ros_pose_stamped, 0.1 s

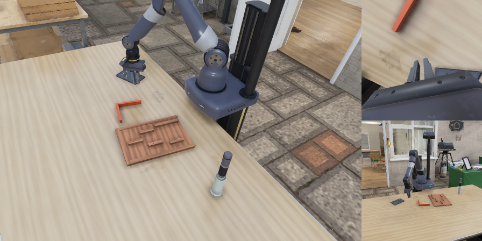R 360 -269 823, -3 14 -99, 70 -71 -12, 13. Base. Camera 844 817 1641, -44 -59 -68, -84 54 8
pose: {position: {x: 0.3599, y: -0.2685, z: 0.8233}, orientation: {x: -0.923, y: -0.377, z: -0.014, w: 0.071}}
gripper: {position: 0.0129}
base: {forward: 0.0000, left: 0.0000, turn_left: 0.000}

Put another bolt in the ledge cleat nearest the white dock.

pose: {position: {x: 0.3543, y: -0.3132, z: 0.8141}, orientation: {x: -0.892, y: -0.451, z: -0.012, w: 0.035}}
base: {forward: 0.0001, left: -0.0001, turn_left: 0.000}
